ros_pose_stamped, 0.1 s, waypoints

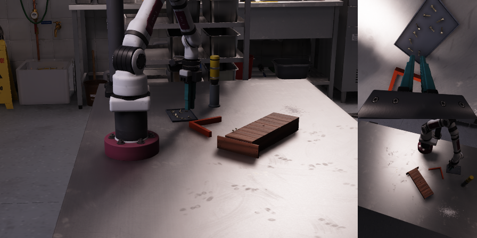R 206 312 51, -4 -2 -100, 73 68 -4, 12. Camera 50 -1636 621, 6 95 -30, 100 -6 -1
pose: {position: {x: 0.2059, y: 0.3120, z: 0.0512}, orientation: {x: -0.397, y: -0.918, z: 0.017, w: 0.013}}
gripper: {position: 0.0120}

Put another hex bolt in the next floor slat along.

pose: {position: {x: 0.2008, y: 0.3221, z: 0.0286}, orientation: {x: -0.415, y: -0.910, z: 0.002, w: -0.001}}
